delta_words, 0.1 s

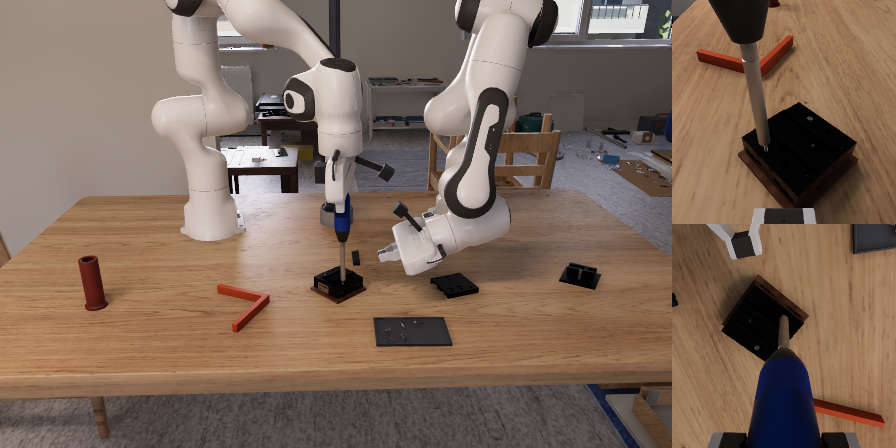R 11 399 1085, 3 100 3, -14 4 -99, 35. L 105 537 1112, -94 33 -3, -3 0 100, 0. Camera 631, 0 38 92, 100 0 0

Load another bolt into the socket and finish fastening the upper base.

R right 1 up 1 near 1 tipaway 0 close 35 L right 0
